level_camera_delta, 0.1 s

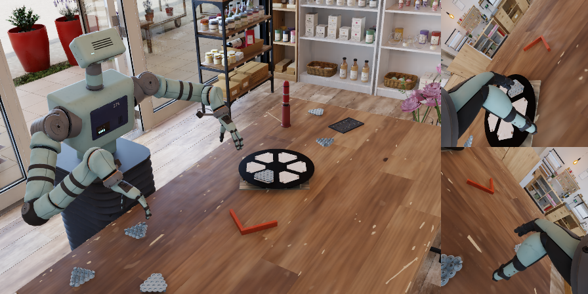R -331 856 1169, 1 100 0, 89 -1 -45, 81, tips 12 -10 103, 18 88 105, 3 90 105. L -21 857 1587, 0 100 0, -69 0 72, 81, tips 13 10 103, 18 -89 104, 3 -89 106. Base. Camera 1007, -3 48 88, 100 7 0

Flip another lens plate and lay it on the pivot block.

R500500499t500500500i500501499m500500500 L500500499500500500500t500500500i500499500m500500500 B462469499
